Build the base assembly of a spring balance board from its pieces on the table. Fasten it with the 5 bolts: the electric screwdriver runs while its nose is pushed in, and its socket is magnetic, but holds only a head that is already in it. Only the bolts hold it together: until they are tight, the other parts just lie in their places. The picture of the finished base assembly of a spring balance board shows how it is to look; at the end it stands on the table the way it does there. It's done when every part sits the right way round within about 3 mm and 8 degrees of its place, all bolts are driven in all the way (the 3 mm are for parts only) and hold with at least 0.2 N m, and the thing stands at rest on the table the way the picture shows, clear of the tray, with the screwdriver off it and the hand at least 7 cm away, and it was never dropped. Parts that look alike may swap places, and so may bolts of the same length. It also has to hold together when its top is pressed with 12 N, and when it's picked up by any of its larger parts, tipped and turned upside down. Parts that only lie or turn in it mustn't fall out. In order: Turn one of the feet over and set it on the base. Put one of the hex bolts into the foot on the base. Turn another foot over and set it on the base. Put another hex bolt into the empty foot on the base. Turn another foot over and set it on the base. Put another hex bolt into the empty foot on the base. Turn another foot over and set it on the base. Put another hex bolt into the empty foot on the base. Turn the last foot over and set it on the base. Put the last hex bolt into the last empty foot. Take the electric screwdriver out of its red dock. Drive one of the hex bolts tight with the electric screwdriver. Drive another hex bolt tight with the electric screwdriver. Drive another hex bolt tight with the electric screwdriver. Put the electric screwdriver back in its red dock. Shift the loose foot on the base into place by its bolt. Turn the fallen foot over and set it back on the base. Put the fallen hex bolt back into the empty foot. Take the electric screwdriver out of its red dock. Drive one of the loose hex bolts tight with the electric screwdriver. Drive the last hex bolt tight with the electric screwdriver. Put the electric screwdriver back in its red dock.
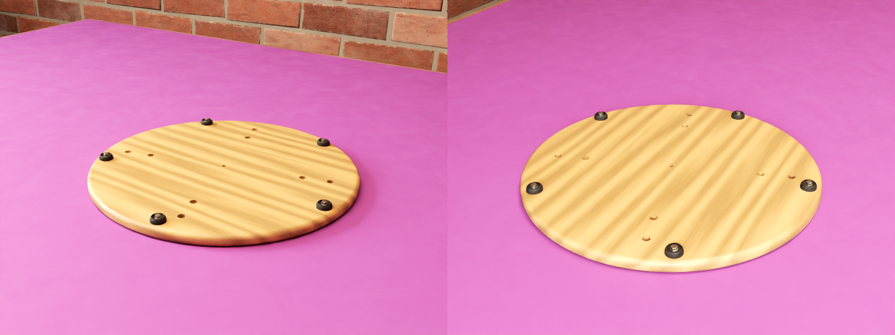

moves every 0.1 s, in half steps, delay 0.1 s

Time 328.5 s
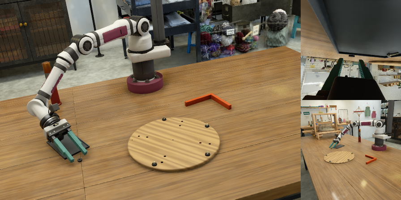C527 R426654468561545435572502569026

R500506500
R500504500
R500504500
R500504500
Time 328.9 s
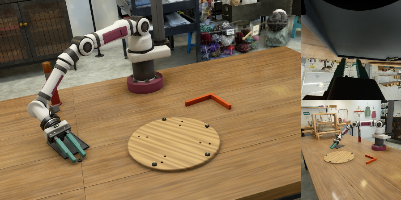C527 R426655468561545435572502569026

R500504500
R500504500
R498504499
R500506500
